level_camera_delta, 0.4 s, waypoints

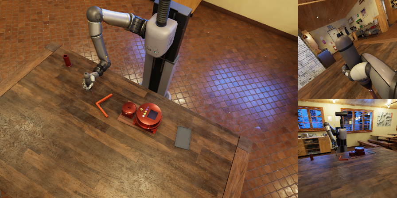R -263 961 636, 10 20 -98, -99 1 -10, 0, tips 13 41 101, 18 46 104, 3 48 104, -11 44 101. Base. Camera 1168, 9 85 52, 100 -10 0

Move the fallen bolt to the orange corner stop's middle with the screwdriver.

R550515457500495501500t507504499i499493497m500499500r500500500 B500500500
